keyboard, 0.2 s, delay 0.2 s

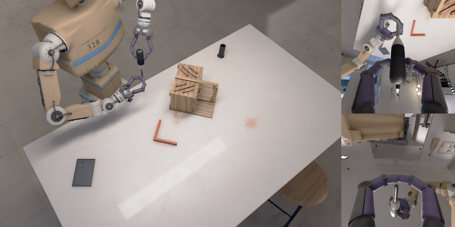R -138 1167 984, 79 -22 58, -59 2 81, 0, tips 0 -7 129, 0 6 130. L -142 993 982, -14 81 -57, 98 2 -21, 28, tips 0 22 145, 0 -23 146. Base. Camera 2135, 0 84 55, 100 0 0

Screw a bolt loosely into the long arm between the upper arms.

L> d1 f1 w1 q2 x15
